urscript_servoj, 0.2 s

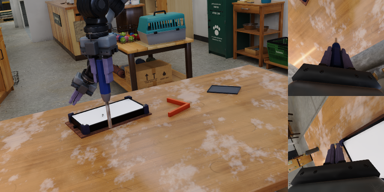R joints 55 13 -99 73 -42 -66 44, 538 -74 103, 61 -24 -75, -78 -2 -63, 6. L joints 108 62 -125 118 -70 -2 -161, 400 340 306, 0 1 -100, -83 56 0, 30. Torso joints 573. Base. Camera 405 1283 583, -12 -93 -35, -98 16 -10
servoj([0.9560, 0.2293, -1.7352, 1.2824, -0.7312, -1.1574, 0.7758]) # right
rq_move(239) # right
servoj([1.8764, 1.0806, -2.1738, 2.0557, -1.2144, -0.0310, -2.8084]) # left
rq_move(174) # left
set_torso([0.573])
set_base([0.000, 0.000, 0.0000])

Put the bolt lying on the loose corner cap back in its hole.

servoj([0.9901, 0.2048, -1.7716, 1.2597, -0.8052, -1.1101, 0.7166]) # right
rq_move(246) # right
servoj([1.8768, 1.0812, -2.1737, 2.0547, -1.2147, -0.0310, -2.8098]) # left
rq_move(255) # left
set_torso([0.574])
